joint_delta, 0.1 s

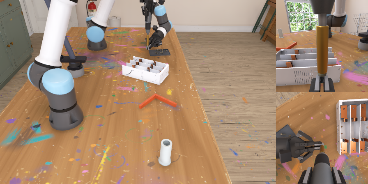R joints 46 26 64 91 90 76, 441 163 1059, 0 0 -100, -50 -87 0, 32. L joints -11 27 110 67 43 14, 452 180 867, -49 -84 -23, -86 50 -2, 4. Camera 396 -1185 1437, -1 83 -56, 100 1 0

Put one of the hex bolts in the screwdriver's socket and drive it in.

R499500508507496498490 L500500499496500497496
